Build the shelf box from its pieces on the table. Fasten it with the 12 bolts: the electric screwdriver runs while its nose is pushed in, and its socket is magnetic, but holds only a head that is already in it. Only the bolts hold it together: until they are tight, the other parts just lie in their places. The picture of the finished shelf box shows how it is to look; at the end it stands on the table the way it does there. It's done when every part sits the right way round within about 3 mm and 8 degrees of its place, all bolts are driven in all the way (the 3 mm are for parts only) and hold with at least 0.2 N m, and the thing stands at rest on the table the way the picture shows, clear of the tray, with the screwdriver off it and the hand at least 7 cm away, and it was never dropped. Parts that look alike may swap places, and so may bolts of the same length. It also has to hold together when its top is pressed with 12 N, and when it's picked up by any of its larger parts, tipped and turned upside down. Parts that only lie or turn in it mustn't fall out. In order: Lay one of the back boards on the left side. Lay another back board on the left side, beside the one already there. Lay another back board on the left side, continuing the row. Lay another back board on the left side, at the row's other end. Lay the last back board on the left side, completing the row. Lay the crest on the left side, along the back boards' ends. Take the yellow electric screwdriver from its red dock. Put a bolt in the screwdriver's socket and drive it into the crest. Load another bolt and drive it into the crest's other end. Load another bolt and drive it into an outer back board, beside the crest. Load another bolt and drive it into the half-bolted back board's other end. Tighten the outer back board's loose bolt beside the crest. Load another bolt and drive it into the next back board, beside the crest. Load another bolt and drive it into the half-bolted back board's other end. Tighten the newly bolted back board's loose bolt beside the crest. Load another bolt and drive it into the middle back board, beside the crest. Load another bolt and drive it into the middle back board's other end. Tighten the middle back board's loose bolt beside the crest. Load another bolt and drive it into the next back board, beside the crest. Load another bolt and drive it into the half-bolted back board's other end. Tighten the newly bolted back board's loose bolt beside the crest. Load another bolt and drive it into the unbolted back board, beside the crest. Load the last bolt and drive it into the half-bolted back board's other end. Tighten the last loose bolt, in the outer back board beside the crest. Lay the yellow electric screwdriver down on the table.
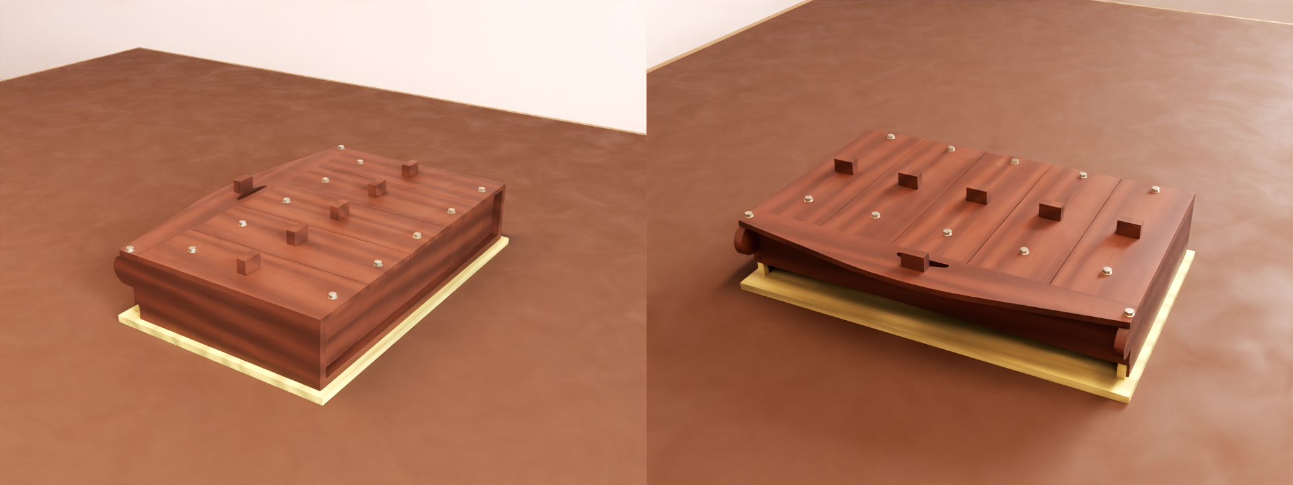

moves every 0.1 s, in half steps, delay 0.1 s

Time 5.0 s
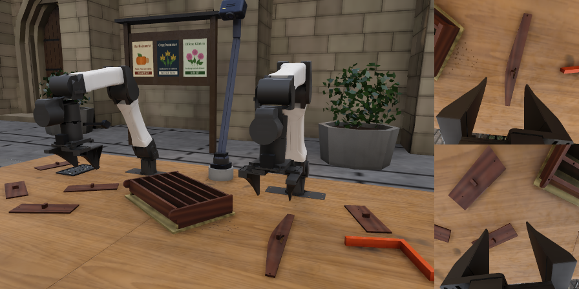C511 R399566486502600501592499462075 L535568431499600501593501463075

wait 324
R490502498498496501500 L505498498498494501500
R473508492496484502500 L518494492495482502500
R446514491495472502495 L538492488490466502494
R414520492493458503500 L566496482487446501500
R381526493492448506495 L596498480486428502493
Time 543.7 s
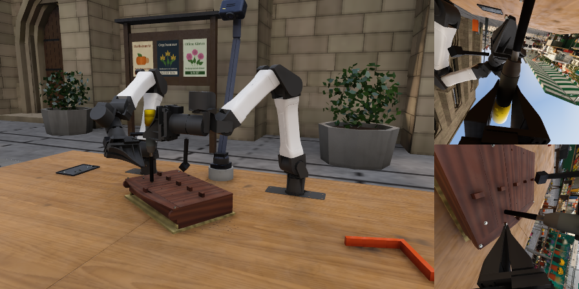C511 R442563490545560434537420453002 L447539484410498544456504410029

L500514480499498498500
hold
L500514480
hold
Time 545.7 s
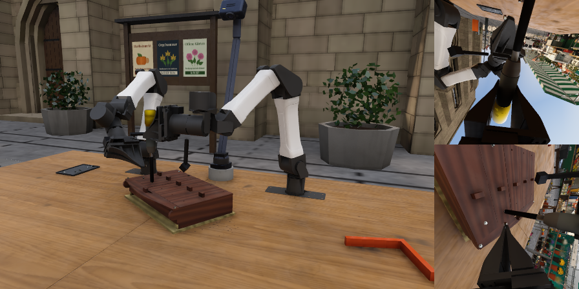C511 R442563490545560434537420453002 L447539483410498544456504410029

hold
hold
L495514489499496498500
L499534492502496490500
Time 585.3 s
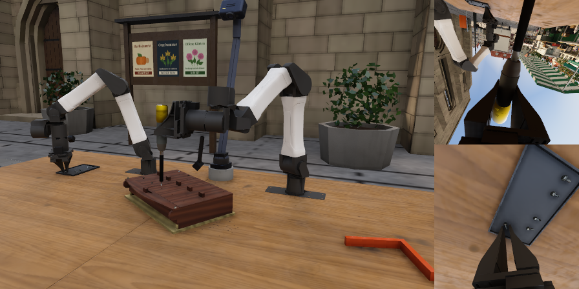C511 R343590563496600500598504519011 L457534471406497533466501406029

hold
hold
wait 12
R495512493500498500497
hold
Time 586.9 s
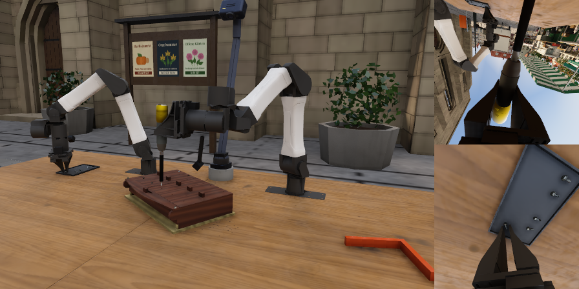C511 R343590563496600500598504519011 L457534471406497533466501406029

R498512495499498498497
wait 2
R498510495
R496502495500498500500
R491484495499500507500
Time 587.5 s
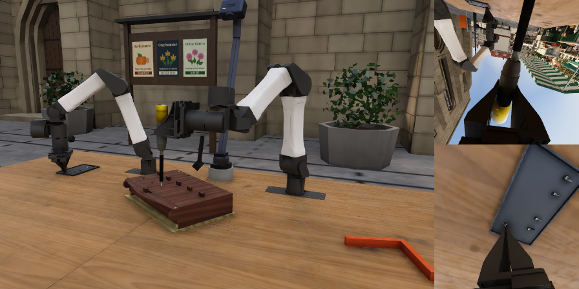C511 R342590563496600500598504519002 L457534471406497533466501406029

R491470489495502513500
R496462480491506515500
R501454462484514518500
R510452432475520518500
R523458403467526514500
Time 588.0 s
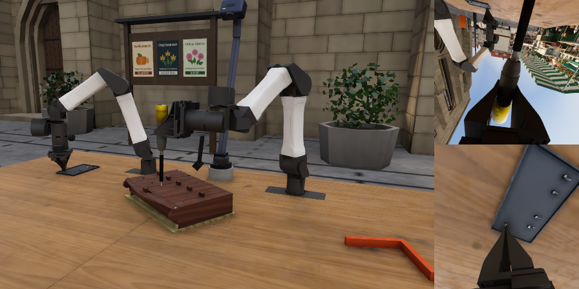C511 R342588562492600499598508518002 L457534471406497533466501406029

R539470374459528507500
R551478353456530500500
R566478342451532493500
R578478339451532487500
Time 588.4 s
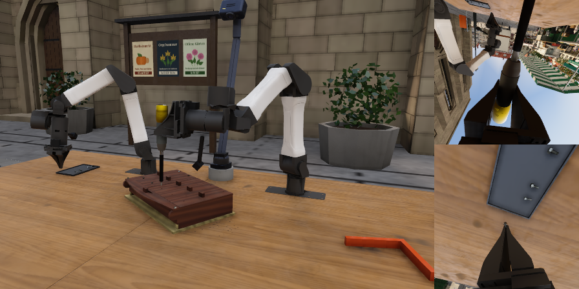C511 R345583548487598486599514508002 L457534471406497533466501406029

R589474345451530482500
R597470353453528477500
R605468360456528474500
R610466367458526468500
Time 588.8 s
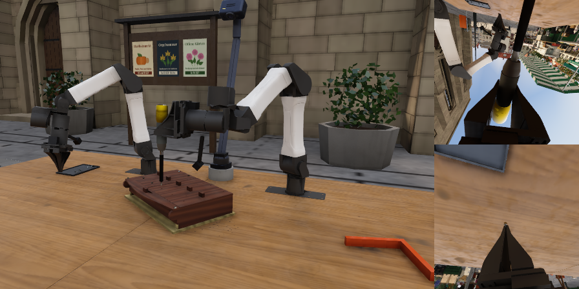C511 R356580527491595469600508497002 L457534471406497533466501406029

R619466373461524465500
R627464381463522460500
R634462391464520457500
R639456400467518454500
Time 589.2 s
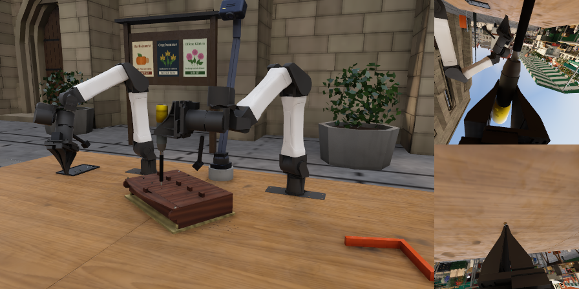C511 R371576509501589454599494490002 L457534471406497533466501406029

R645452408471516449500
R648448415474514446500
R654444424480512443500
R658444431484510439500
